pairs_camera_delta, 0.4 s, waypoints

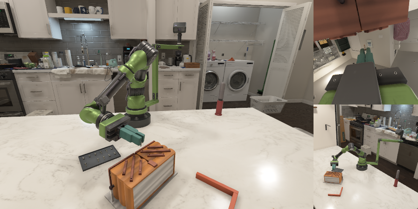R -54 104 462, 85 33 -40, 50 -29 82, 6. Camera 417, 0 -94 -33

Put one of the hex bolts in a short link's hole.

position x=+11 y=+16 z=+0 rotation rx=-3.7 ry=+0.2 rz=-6.5 grip=-6
